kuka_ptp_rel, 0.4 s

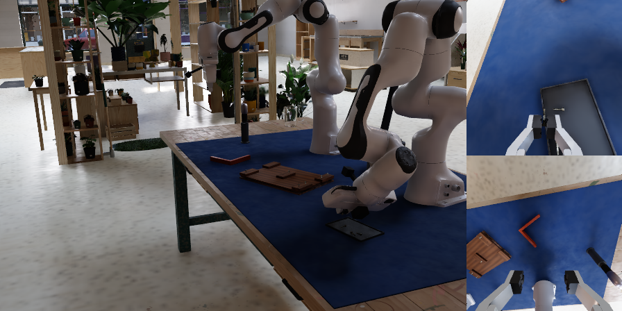R joints 0 -1 -10 120 0 61 0, 591 -454 330, 0 0 -100, -17 -99 0, 50. L joints -39 20 7 140 58 51 6, 462 491 67, 22 -68 -70, -97 -7 -24, 6. Camera 1181 1678 610, -30 -92 -26, -95 32 -3

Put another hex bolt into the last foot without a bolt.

L: PTP_REL {A1 4.61, A2 -0.52, A3 5.84, A4 -2.44, A5 -2.85, A6 0.81, A7 -13.73}
L: GRIP(0.0)
